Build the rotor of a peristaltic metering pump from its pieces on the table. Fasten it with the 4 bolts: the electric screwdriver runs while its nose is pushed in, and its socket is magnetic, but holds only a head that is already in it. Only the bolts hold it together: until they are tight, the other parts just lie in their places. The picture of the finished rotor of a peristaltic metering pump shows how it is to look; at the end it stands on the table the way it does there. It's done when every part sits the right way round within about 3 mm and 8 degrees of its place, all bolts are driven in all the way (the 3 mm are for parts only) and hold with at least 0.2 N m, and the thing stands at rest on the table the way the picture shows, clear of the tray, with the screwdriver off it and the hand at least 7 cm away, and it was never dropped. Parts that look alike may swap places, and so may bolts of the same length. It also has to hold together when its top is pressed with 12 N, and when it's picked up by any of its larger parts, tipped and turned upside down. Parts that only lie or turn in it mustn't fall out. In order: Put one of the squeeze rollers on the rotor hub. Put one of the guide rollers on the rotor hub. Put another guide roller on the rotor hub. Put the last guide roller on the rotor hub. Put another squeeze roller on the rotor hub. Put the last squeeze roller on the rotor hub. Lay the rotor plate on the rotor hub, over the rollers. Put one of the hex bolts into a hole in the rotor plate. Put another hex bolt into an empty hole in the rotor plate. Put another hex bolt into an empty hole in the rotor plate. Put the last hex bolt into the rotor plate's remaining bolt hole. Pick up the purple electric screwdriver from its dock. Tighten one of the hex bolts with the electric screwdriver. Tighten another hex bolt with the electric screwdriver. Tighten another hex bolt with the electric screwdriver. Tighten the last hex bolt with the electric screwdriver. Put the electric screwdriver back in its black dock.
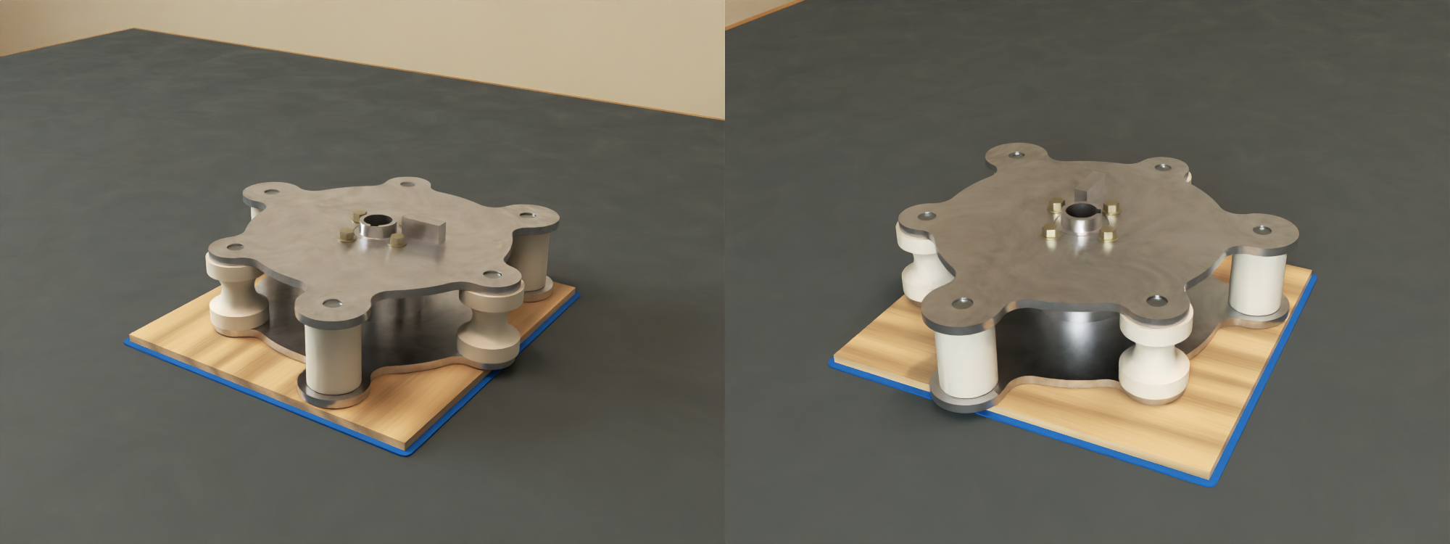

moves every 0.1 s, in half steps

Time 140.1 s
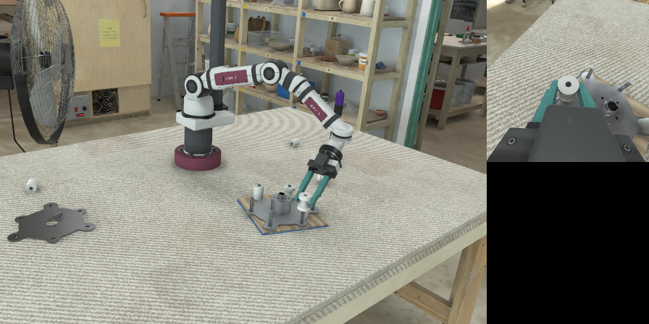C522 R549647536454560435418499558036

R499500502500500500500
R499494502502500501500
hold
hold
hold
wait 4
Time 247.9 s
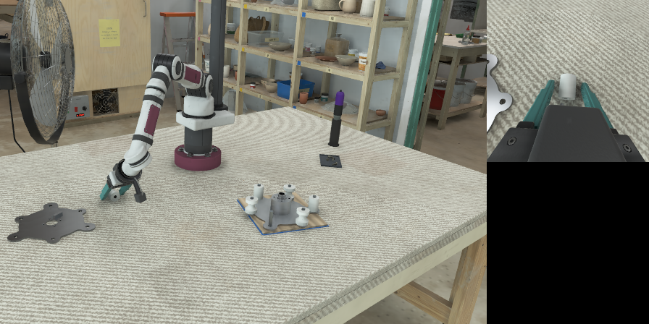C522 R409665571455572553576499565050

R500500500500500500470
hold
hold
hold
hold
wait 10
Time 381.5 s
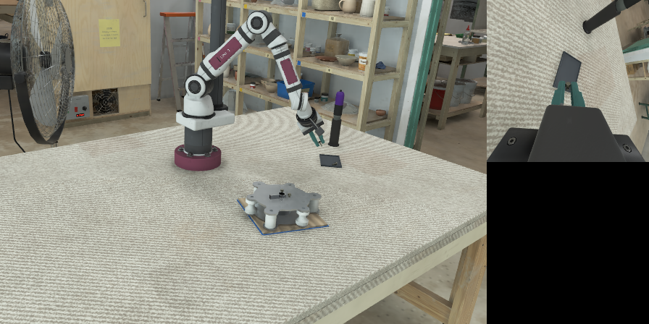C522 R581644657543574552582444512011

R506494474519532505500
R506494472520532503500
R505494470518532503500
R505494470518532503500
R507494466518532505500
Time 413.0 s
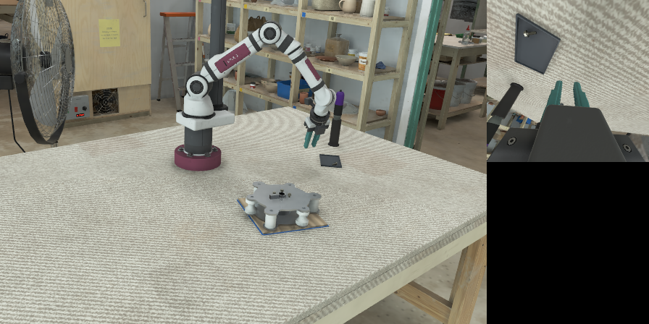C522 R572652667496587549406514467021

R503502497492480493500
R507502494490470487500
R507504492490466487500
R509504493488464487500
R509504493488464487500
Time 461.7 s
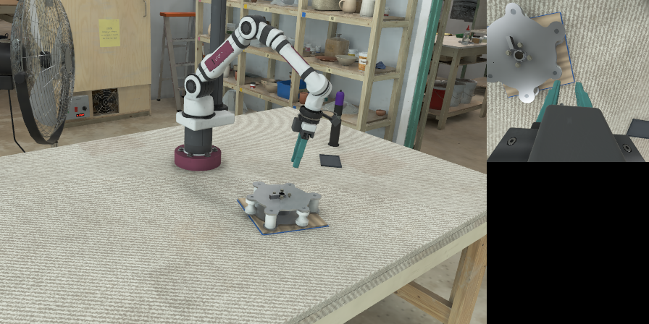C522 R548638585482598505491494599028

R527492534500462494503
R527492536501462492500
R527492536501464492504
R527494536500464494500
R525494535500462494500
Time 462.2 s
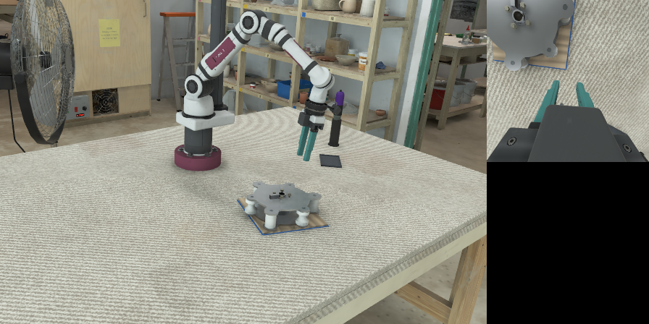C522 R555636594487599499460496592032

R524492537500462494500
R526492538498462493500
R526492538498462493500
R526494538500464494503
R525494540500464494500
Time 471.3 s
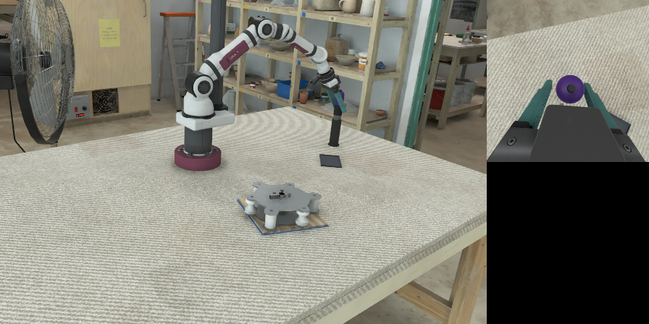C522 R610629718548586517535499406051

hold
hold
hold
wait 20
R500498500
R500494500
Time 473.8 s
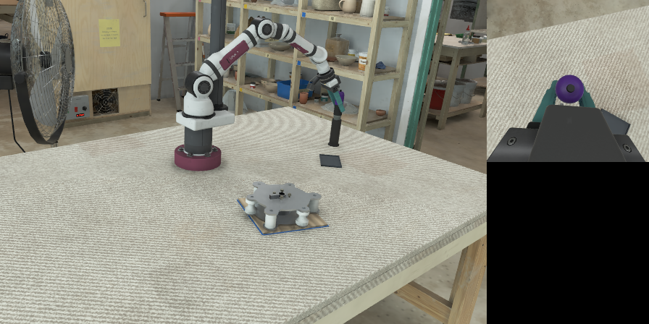C522 R610629718548586517535499406034

R500484500
R499468502
R500454500
R500438500
R501426498
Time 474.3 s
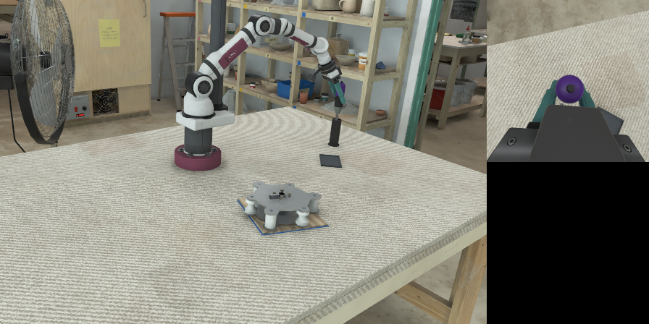C522 R610618718548586517535499406034

R503416499
R502414494500500500500
R505418482
R510430463499500502500
R514446437497500503500
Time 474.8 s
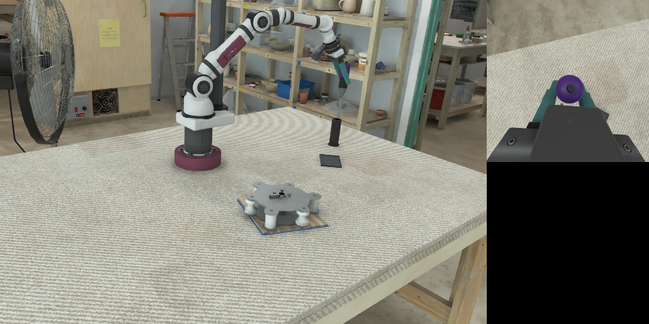C522 R611599714547587517535500406034

R515462418497500503500
R517480401497500503500
R514490392497502503500
R509496388497502503500
R504498386496502505500
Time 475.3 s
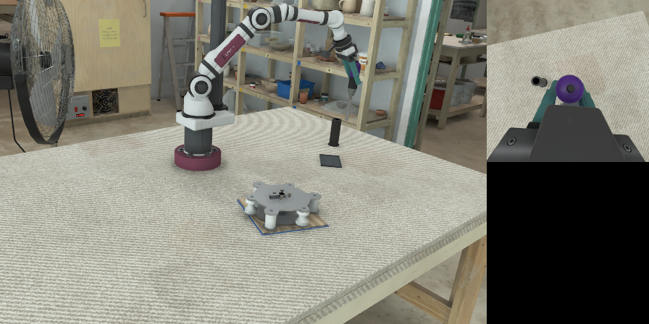C522 R614594686544588515535498406034

R499500386
R496502389497500503500
R493500390499500504500
R489500389
R483500388499500504500
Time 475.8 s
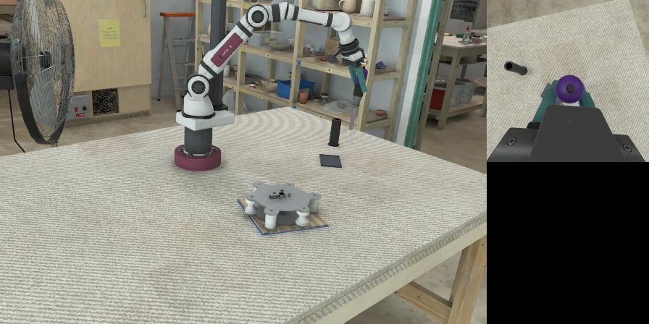C522 R613594659542590514535499406034

R476502386
R472502389499502504500
R469502392
R462504393499500502500
R457504395499500502500
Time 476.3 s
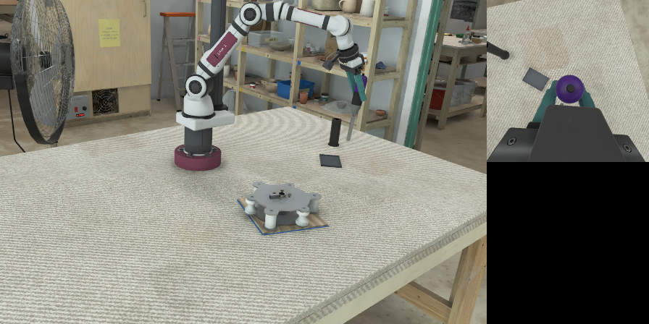C522 R604595628540591514535499406034

R452504398499500502500
R447504400
R443504403501500503500
R442504405502500501500
R437506407
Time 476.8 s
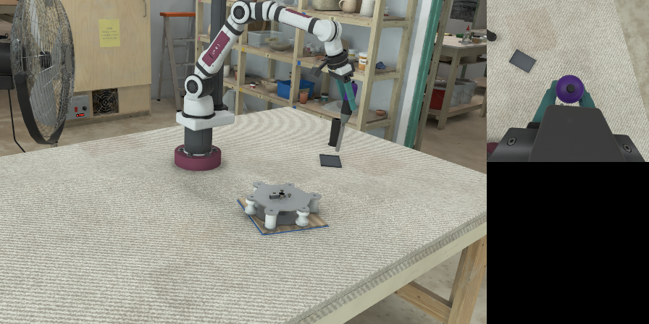C522 R589596602540590516536501407034

R433506412
R429506417501502498500
R424506419
R419508421501500498500
R415510426501500498500
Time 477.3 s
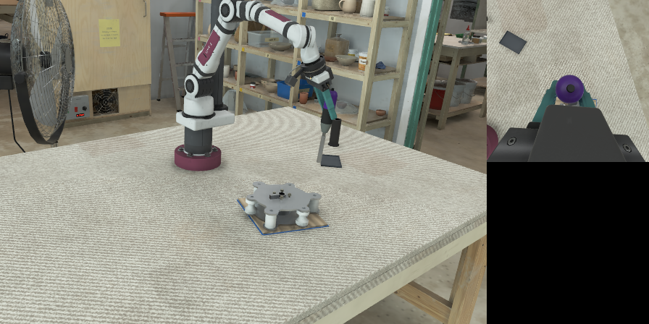C522 R572598583542589517535501406034

R412510429501500496500
R411512436501500496500
R411518442500500496500
R416524452500500496500
R429530462
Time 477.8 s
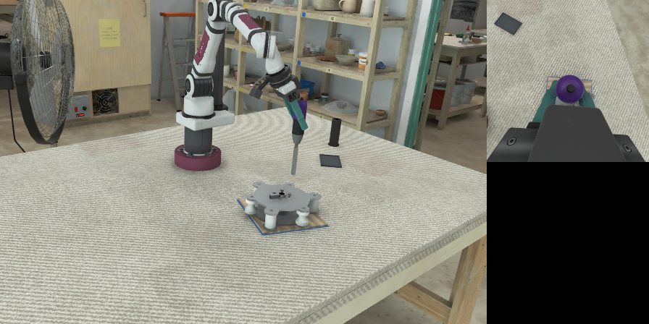C522 R547603566547586517535499407034

R449534472500502500500
R470536484500502500500
R486530492
R494520498500500500500
R496512499
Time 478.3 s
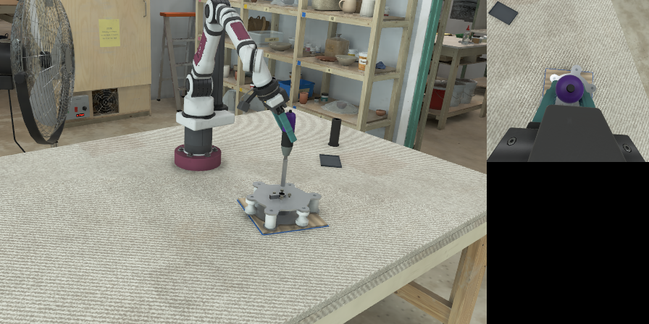C522 R542610563548586517535499406034

hold
hold
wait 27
R500500500
R502506501
R502510501
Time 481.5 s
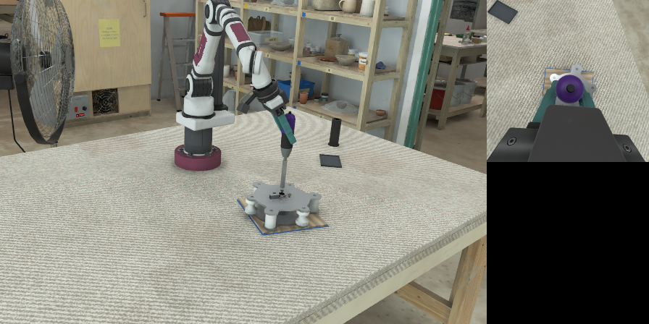C522 R541611563548586517535499406034

R500512500
R500510500
R500510500
R500514500
hold
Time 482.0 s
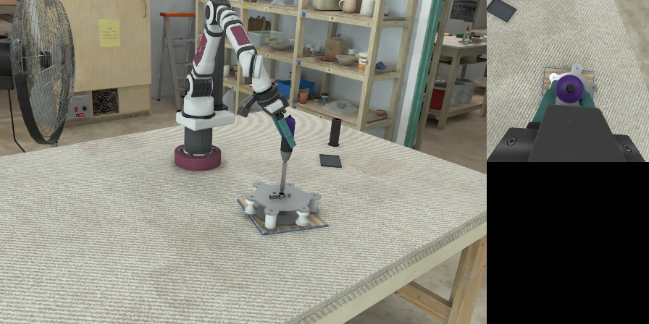C522 R542614563548586517535499406034

hold
hold
hold
R500510500
hold
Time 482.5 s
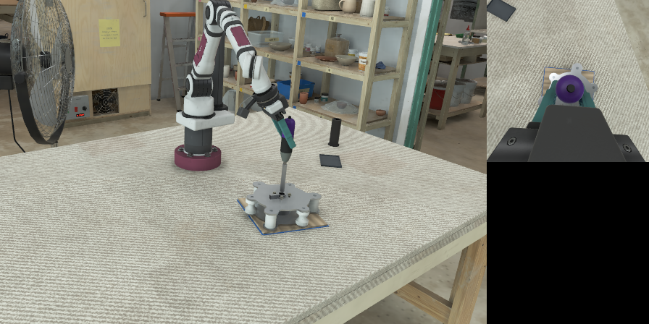C522 R542614563547586517535499406034

hold
R502508501
hold
R499508502
R499508502
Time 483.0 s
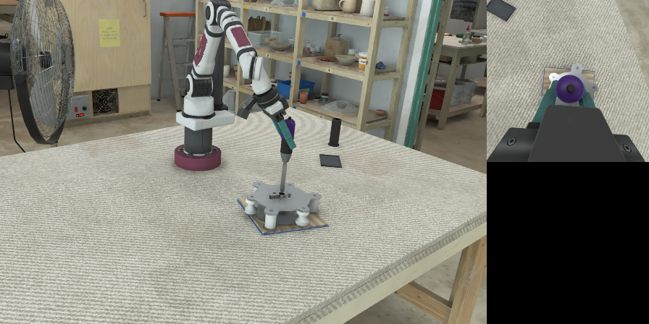C522 R542615563547586517535499406034

hold
R502508501
R502510501
hold
hold
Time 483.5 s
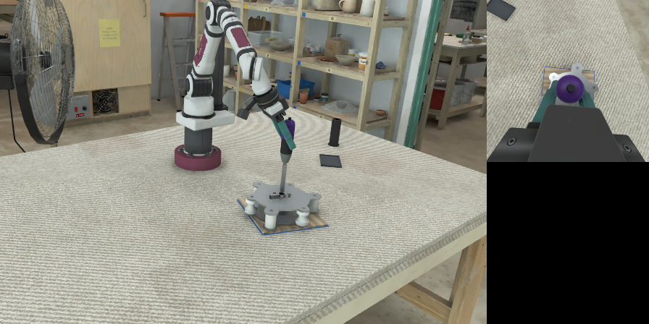C522 R542615563547586517535499406034

hold
R500510500
hold
R499510502
R501510503
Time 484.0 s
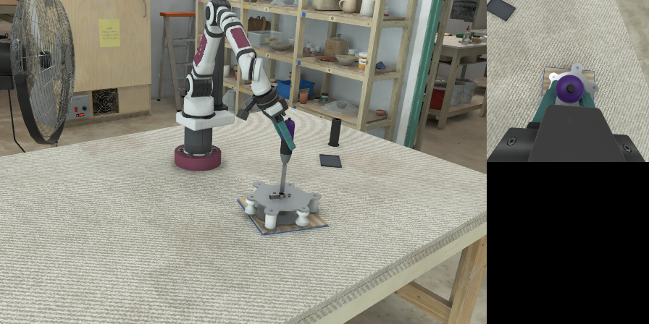C522 R542616563548586517535499406034

hold
R502512501
hold
hold
hold
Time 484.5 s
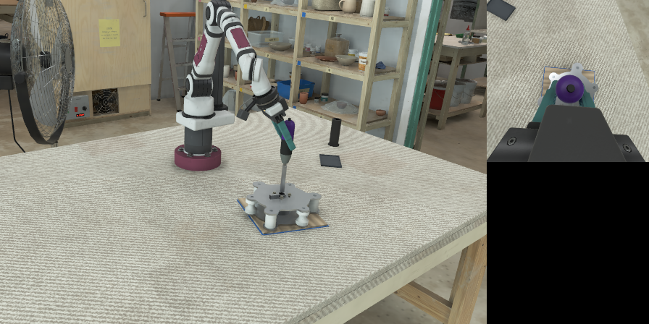C522 R542616563548586517535499406034

hold
hold
hold
hold
hold
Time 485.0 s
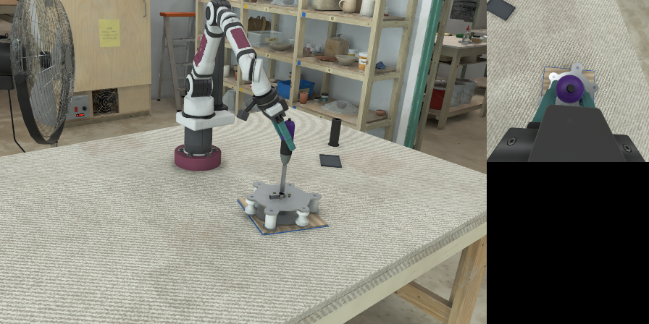C522 R542616563547586517535499406034

hold
R500510500
hold
R502510501
R501510503
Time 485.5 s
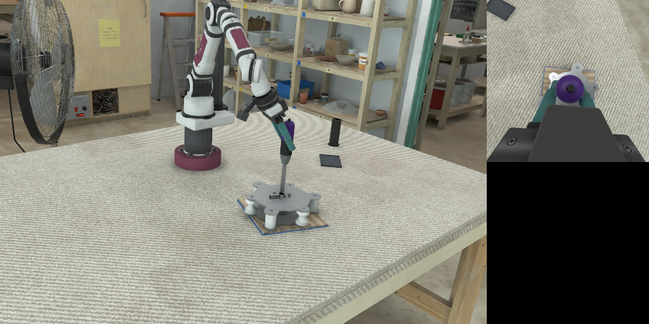C522 R542616563548586517535499406034

hold
hold
R502510501
hold
hold
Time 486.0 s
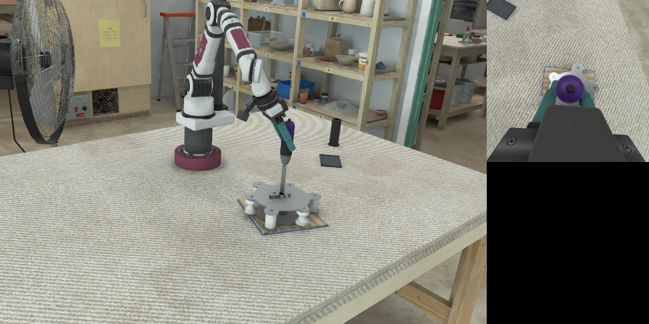C522 R542616563547586517535499407034

hold
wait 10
R502506501
R502500501
R500492500
R501484498
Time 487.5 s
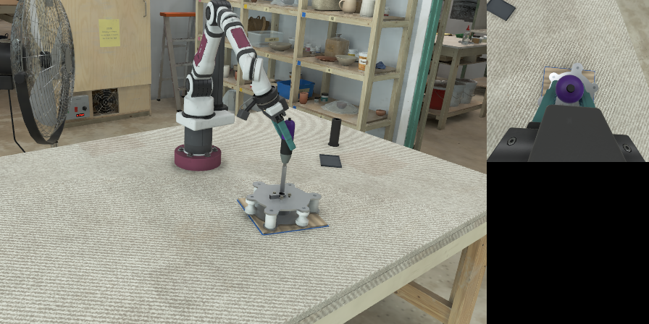C522 R542615563547586517535499406034

R498478493
R498474482
R496482471
R495490462
R496494460
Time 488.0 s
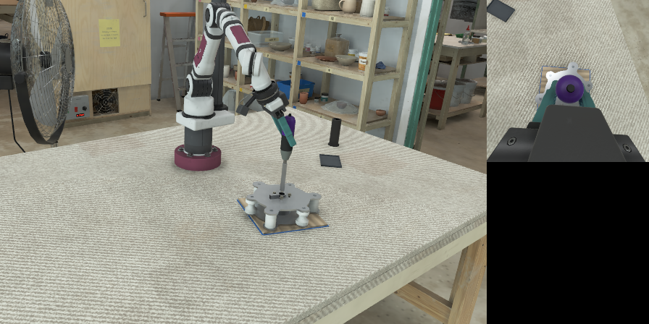C522 R541611557547586517535500406034

R497500464
R496502477
R498500489
hold
hold
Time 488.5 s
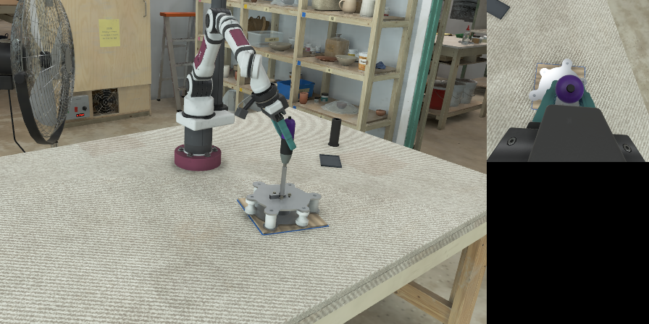C522 R540611552548586517535499406034

hold
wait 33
R500502500
R500508500
R500512500
R500512500
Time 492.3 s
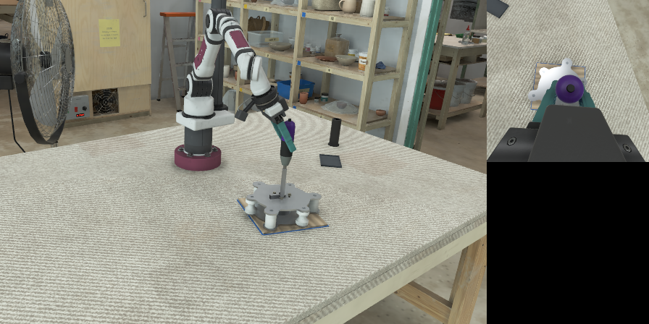C522 R540613552548586517535499406034

R500512500
R500514500
hold
hold
R500506500
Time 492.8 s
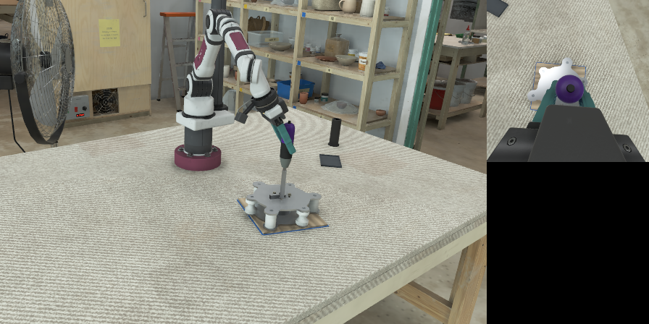C522 R540614552548586517535499406034

R500508500
R500510500
hold
R500508500
R500510500
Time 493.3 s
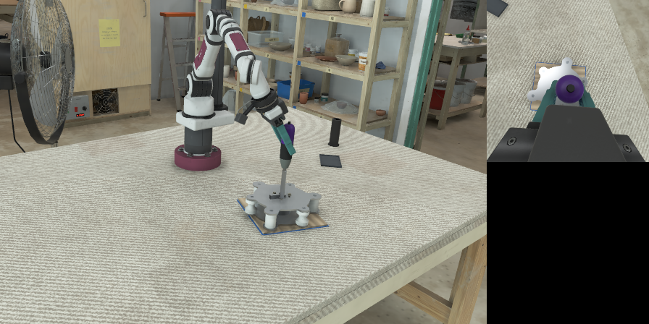C522 R540615552548586517535499406034

hold
hold
R500510500
hold
hold
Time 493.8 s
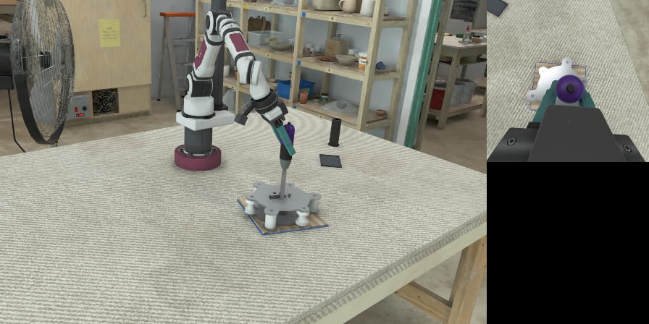C522 R540615552548586517535499406034

R500510500
hold
R500510500
hold
R500510500
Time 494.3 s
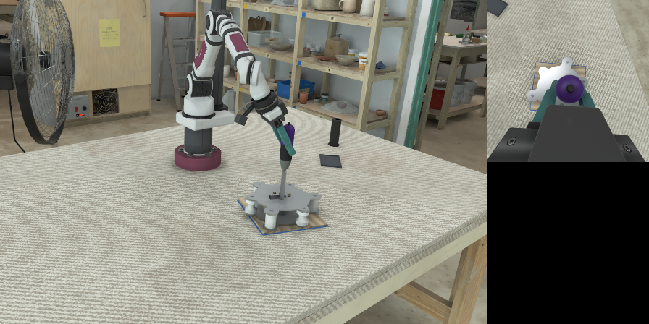C522 R540616552548586517535499406034

hold
R500510500
hold
R500510500
hold
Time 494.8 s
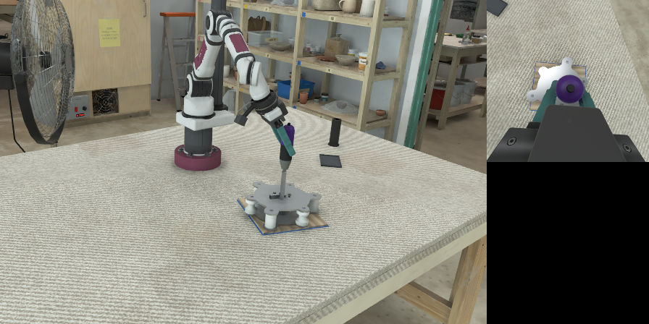C522 R540616552548586517535499406034

R500510500
hold
R500510500
hold
R500510500
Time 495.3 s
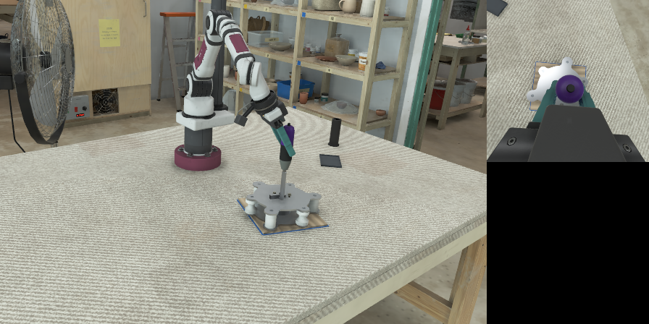C522 R540616552548586517535499406034

hold
R500510500
hold
R500510500
R500512500
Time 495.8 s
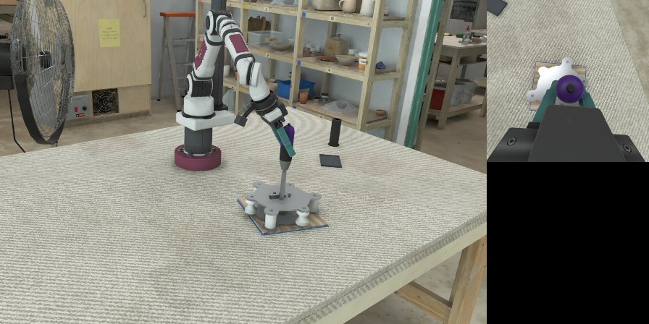C522 R540616552548586517535499406034

hold
R500510500
hold
hold
R500512500
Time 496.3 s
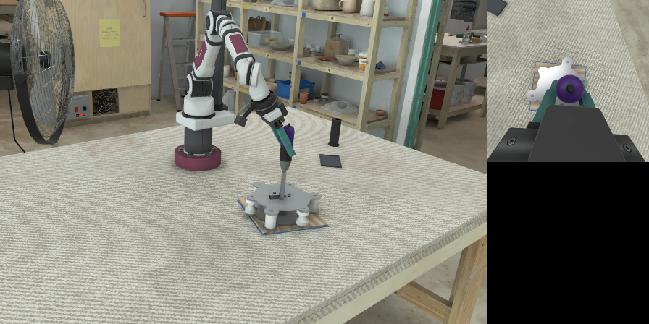C522 R540616552548586517535499406034

hold
R500510500
hold
hold
R500512500
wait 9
R500510500
R500506500
R500498500
R500488500
R496482505
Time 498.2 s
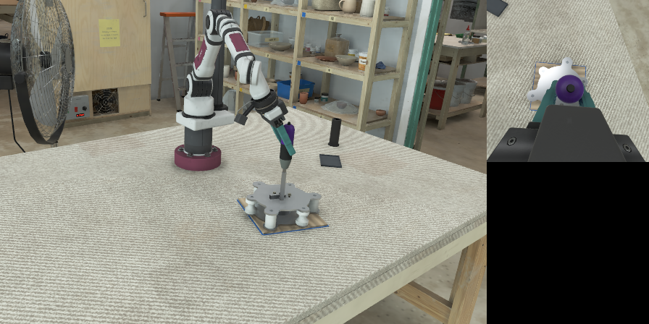C522 R540615552548586517535499406034

R491474512
R482476519
R477486526
R478494524
R485498518
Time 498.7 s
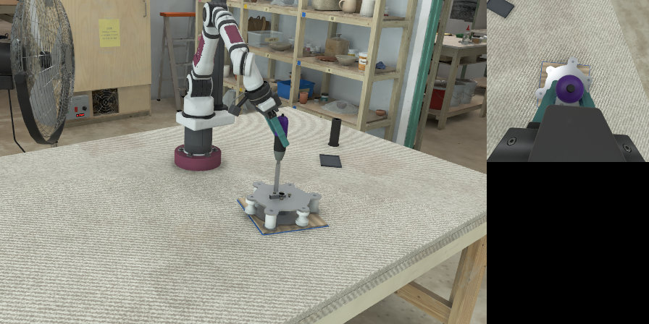C522 R536611557548586516535499406034

R492500510
hold
hold
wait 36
R500502500
R502506501
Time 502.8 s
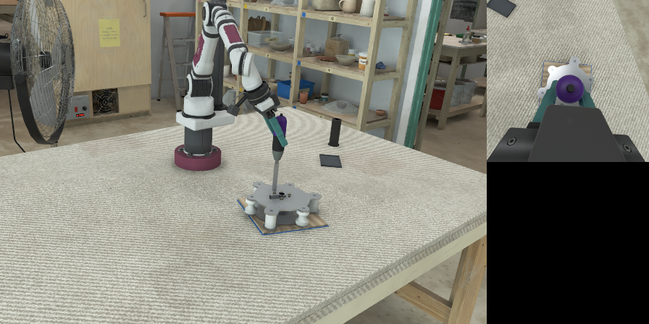C522 R535612558548586517535499406034

R502510501
R500512500
R500512500
R500514500
hold
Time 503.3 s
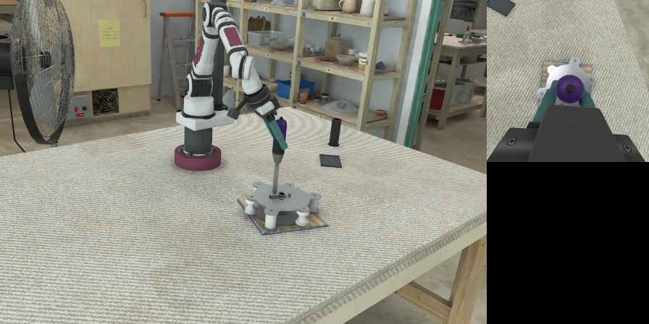C522 R535614558548586517535499406034

hold
R500506500
R500508500
R500508500
R500508500
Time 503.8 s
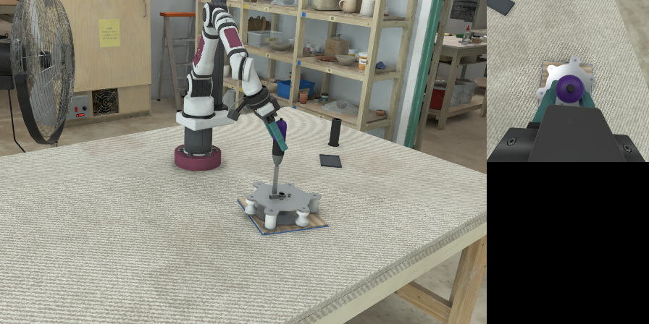C522 R535615558548586517535499406034

R500508500
R500510500
hold
hold
hold
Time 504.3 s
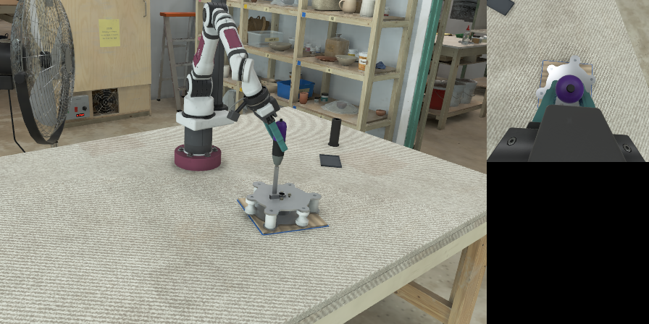C522 R535615558548586517535499406034

R500510500
hold
hold
hold
R500510500
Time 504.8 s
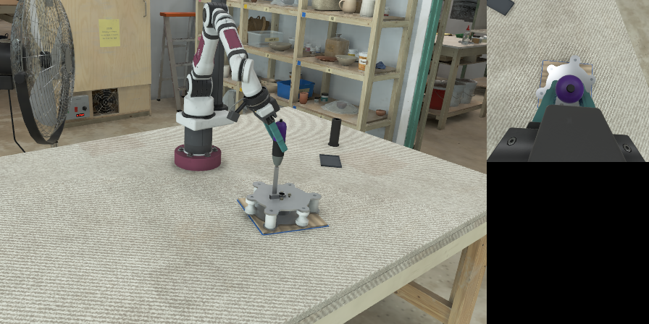C522 R535615558548586517535499406034

hold
R500510500
hold
hold
hold
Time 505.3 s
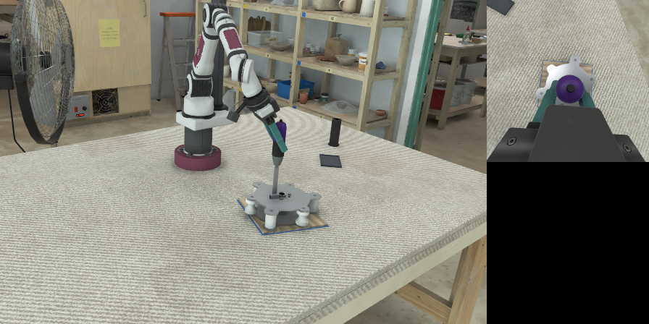C522 R535616558548586517535499406034

R500510500
hold
hold
hold
hold
